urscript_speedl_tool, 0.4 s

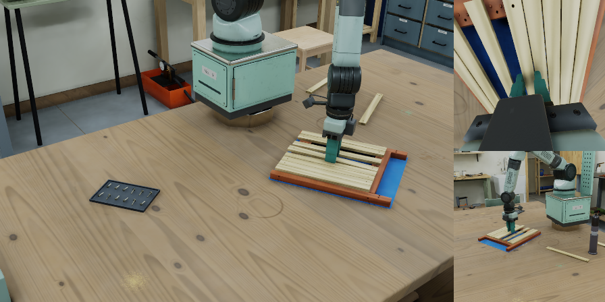R 283 737 1249, -3 100 2, -43 0 -90, 21. Camera 778, 0 50 87, 100 0 0

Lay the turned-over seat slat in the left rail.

speedl(in_tool([-0.001, 0.000, -0.001, 0.00, 0.00, 0.00]), a=5)
rq_move(158)
